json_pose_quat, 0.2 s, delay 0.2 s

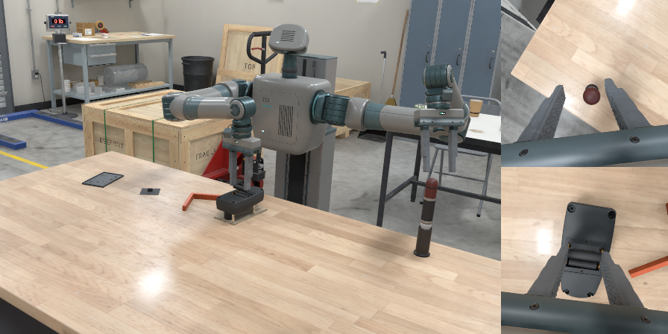R 549 133 115, 0 0 -100, -7 -100 0, 51. L 431 741 276, 26 23 -94, 64 -77 -1, 63. Camera 1917 1129 730, -78 -54 -31, -58 81 3
{"right": {"position": [0.549, 0.133, 0.115], "rotation": [0.000, -0.999, 0.033, 0.000], "gripper": 0.051}, "left": {"position": [0.431, 0.741, 0.276], "rotation": [0.062, -0.925, -0.336, -0.164], "gripper": 0.063}}

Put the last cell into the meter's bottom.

{"right": {"position": [0.551, 0.131, 0.090], "rotation": [-0.001, -0.999, 0.033, 0.000], "gripper": 0.044}, "left": {"position": [0.432, 0.741, 0.276]}}
